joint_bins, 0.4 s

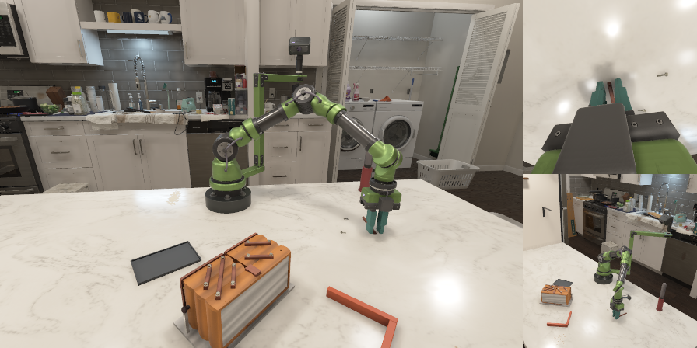R joints -41 55 -43 82 22 70 22, 488 127 18, 0 0 -100, -79 -61 0, 20. Camera 634 -599 417, -59 74 -33, 78 62 0

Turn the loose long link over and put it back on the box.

128 130 129 128 130 126 128 53
